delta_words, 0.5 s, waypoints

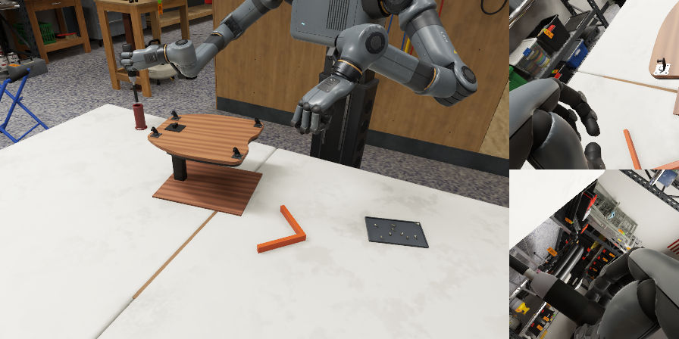R -442 376 1305, -73 14 67, -67 7 -74, 27, tips 17 24 123, 25 67 124, 6 67 125, -14 67 121. L 139 365 728, 0 100 0, 84 0 55, 0, tips 17 -35 107, 25 -58 109, 6 -44 75, -13 -40 67. Base. Camera 1406, 1 54 84, 100 -2 0

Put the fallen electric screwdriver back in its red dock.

R right 1 down 6 tipleft 1 close 15t504537486i499479492m500490497r498497499 L right 1t500500500i500501500m500500500r500500500 B500500500
